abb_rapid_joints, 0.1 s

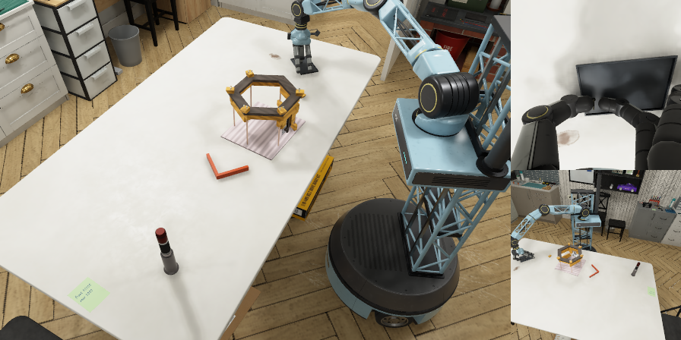R joints 73 76 37 50 -40 64 -147, 522 -768 10, 0 1 -100, -26 97 2, 7, tips 0 -16 158, 30 125 157, 0 14 160, -30 124 157. Torso joints 501. Base. Camera 569 1095 1154, 6 -68 -73, -100 -10 0
MoveAbsJ [73.4,76.5,37.0,50.4,-40.4,64.1,-147.3], vmax, fine, tool0;
g_MoveTo 7.1;
Set_thumb [0.0,-16.3,157.7];
Set_index [30.3,124.8,157.0];
Set_middle [0.0,14.1,160.2];
Set_ring [-30.3,124.4,157.2];
Set_torso [501.1];
Set_base [0.0,0.0,0.0];

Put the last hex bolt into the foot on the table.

MoveAbsJ [73.3,76.7,37.0,50.1,-40.3,64.3,-147.5], vmax, fine, tool0;
g_MoveTo 0.0;
Set_thumb [0.0,-12.2,158.1];
Set_index [30.3,124.8,157.1];
Set_middle [0.0,8.9,160.6];
